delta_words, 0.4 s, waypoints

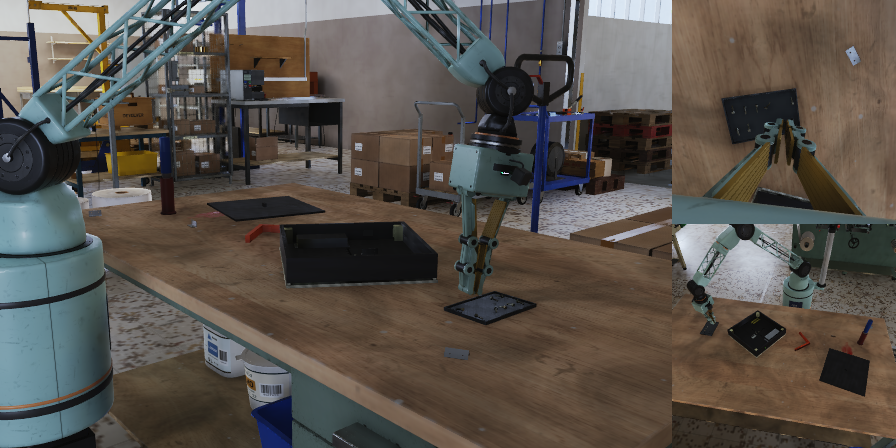R 247 365 1156, -14 99 -8, -91 -16 -40, 6. Base. Camera 419, 0 22 98, 100 0 0

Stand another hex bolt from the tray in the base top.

R left 79 up 43 away 116 tipaway 2 cw 7 tipright 2 close 6 B500500500
